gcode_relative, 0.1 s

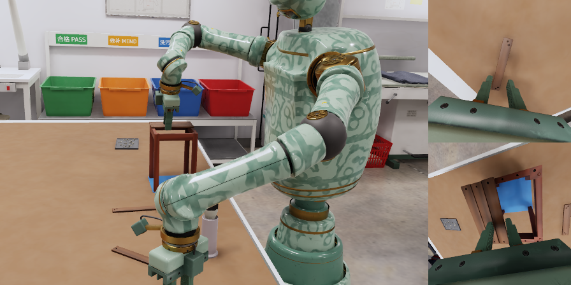R 444 -190 209, 2 -28 -96, -5 96 -28, 27. L 497 552 58, 0 0 -100, -77 -64 0, 32. Base. Camera 603 1286 588, -20 -94 -28, -98 20 5

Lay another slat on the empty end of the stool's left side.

T1 G91 G1 X0.0 Y0.0 Z1.0
T2 G91 G1 X-0.8 Y-1.2 Z-5.0
